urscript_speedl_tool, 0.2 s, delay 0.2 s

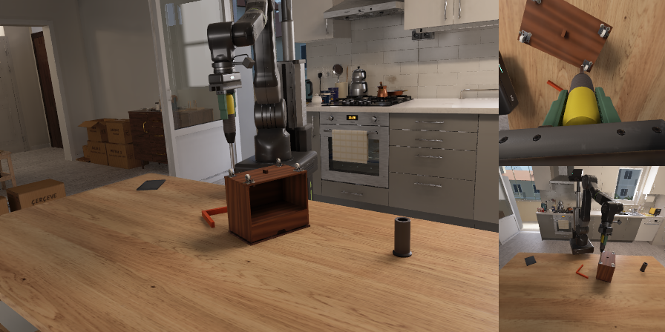R -72 133 1252, 1 100 0, -47 0 -88, 38. Base. Camera 503, -2 23 97, 100 7 0

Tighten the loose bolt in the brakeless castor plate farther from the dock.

speedl(in_tool([-0.003, 0.004, 0.015, 0.00, 0.00, 0.00]), a=5)
rq_move(253)
set_base([0.000, 0.000, 0.00])
